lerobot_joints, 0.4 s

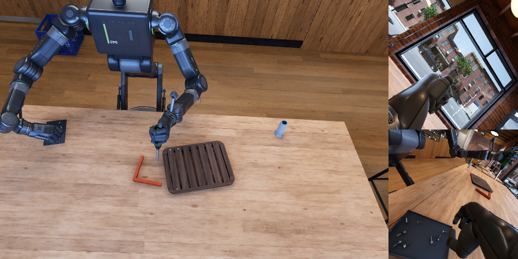R joints 53 40 -45 58 100 -97 -84, 469 -289 804, -22 8 -97, -9 99 10, 4, tips 17 33 106, 18 61 108, 6 44 74, -10 40 66, -22 39 59. L joints 30 29 -21 94 118 0 6, 627 178 1084, 50 -83 25, -80 -55 -23, 0, tips 65 -94 79, 21 -38 73, 5 -34 70, -11 -28 64, -28 -40 73. Torso joints 282. Base. Camera 1212 330 1881, -61 3 -79, -2 100 6
{"right_j1.pos": 53.1, "right_j2.pos": 40.2, "right_j3.pos": -44.9, "right_j4.pos": 57.9, "right_j5.pos": 100.1, "right_j6.pos": -97.0, "right_j7.pos": -83.6, "right_grip.pos": 4, "right_thumb_x.pos": 17.4, "right_thumb_y.pos": 33.2, "right_thumb_z.pos": 106.4, "right_index_x.pos": 18.2, "right_index_y.pos": 61.0, "right_index_z.pos": 107.5, "right_middle_x.pos": 6.1, "right_middle_y.pos": 43.7, "right_middle_z.pos": 74.0, "right_ring_x.pos": -9.8, "right_ring_y.pos": 40.2, "right_ring_z.pos": 66.1, "right_little_x.pos": -21.7, "right_little_y.pos": 39.4, "right_little_z.pos": 59.0, "left_j1.pos": 30.3, "left_j2.pos": 28.8, "left_j3.pos": -20.5, "left_j4.pos": 94.1, "left_j5.pos": 118.0, "left_j6.pos": 0.4, "left_j7.pos": 6.2, "left_grip.pos": 0, "left_thumb_x.pos": 65.3, "left_thumb_y.pos": -94.5, "left_thumb_z.pos": 79.3, "left_index_x.pos": 21.4, "left_index_y.pos": -38.0, "left_index_z.pos": 72.9, "left_middle_x.pos": 5.0, "left_middle_y.pos": -34.0, "left_middle_z.pos": 69.6, "left_ring_x.pos": -10.9, "left_ring_y.pos": -28.5, "left_ring_z.pos": 63.8, "left_little_x.pos": -27.6, "left_little_y.pos": -39.5, "left_little_z.pos": 72.7, "t1.pos": 281.6, "forward.pos": 0.0, "left.pos": 0.0, "turn_left.pos": 0.0}

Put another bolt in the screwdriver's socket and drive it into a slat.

{"right_j1.pos": 52.5, "right_j2.pos": 39.8, "right_j3.pos": -44.9, "right_j4.pos": 57.4, "right_j5.pos": 99.8, "right_j6.pos": -96.3, "right_j7.pos": -84.3, "right_grip.pos": 4, "right_thumb_x.pos": 17.6, "right_thumb_y.pos": 32.9, "right_thumb_z.pos": 106.6, "right_index_x.pos": 18.3, "right_index_y.pos": 60.0, "right_index_z.pos": 107.4, "right_middle_x.pos": 6.0, "right_middle_y.pos": 43.9, "right_middle_z.pos": 74.2, "right_ring_x.pos": -9.8, "right_ring_y.pos": 40.4, "right_ring_z.pos": 66.5, "right_little_x.pos": -21.4, "right_little_y.pos": 39.4, "right_little_z.pos": 58.6, "left_j1.pos": 35.2, "left_j2.pos": 29.3, "left_j3.pos": -22.5, "left_j4.pos": 83.5, "left_j5.pos": 120.6, "left_j6.pos": 8.7, "left_j7.pos": 1.6, "left_grip.pos": 0, "left_thumb_x.pos": 64.0, "left_thumb_y.pos": -95.2, "left_thumb_z.pos": 79.3, "left_index_x.pos": 22.4, "left_index_y.pos": -40.0, "left_index_z.pos": 68.0, "left_middle_x.pos": 5.0, "left_middle_y.pos": -37.1, "left_middle_z.pos": 62.8, "left_ring_x.pos": -11.1, "left_ring_y.pos": -31.7, "left_ring_z.pos": 58.6, "left_little_x.pos": -28.0, "left_little_y.pos": -40.1, "left_little_z.pos": 71.4, "t1.pos": 282.4, "forward.pos": 0.1, "left.pos": 0.0, "turn_left.pos": 0.0}
